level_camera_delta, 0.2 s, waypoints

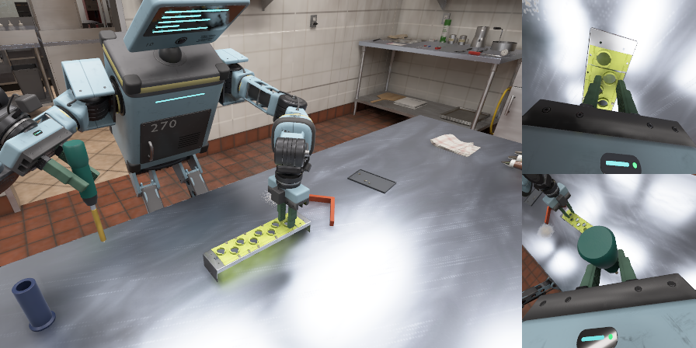R -328 298 503, 72 69 -5, -6 0 -100, 29. L 71 537 688, 0 100 1, 61 1 -79, 28. Base. Camera 601, 0 49 87, 100 0 0

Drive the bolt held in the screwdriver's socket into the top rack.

R500499500500500500471 L500484500500500500505 B500500500
